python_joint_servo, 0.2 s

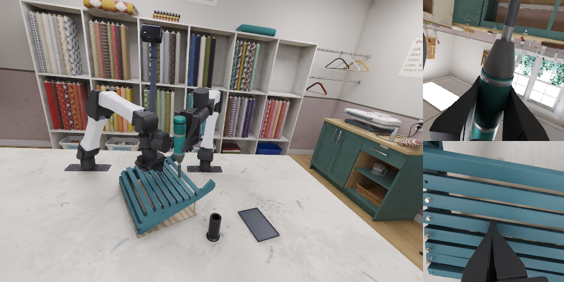R joints 54 29 73 76 81 98, 244 75 106, -12 11 -99, 69 72 0, 0. L joints 19 -22 116 9 80 -1, 423 143 296, 85 -48 -22, 49 87 -3, 37. Camera 990 135 556, -91 18 -37, 15 98 11
right.servo_j([0.946, 0.508, 1.282, 1.329, 1.408, 1.712])
right.gripper.move(0.000)
left.servo_j([0.334, -0.389, 2.028, 0.155, 1.395, -0.012])
left.gripper.move(0.037)

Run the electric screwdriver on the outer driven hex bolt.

left.gripper.move(0.027)
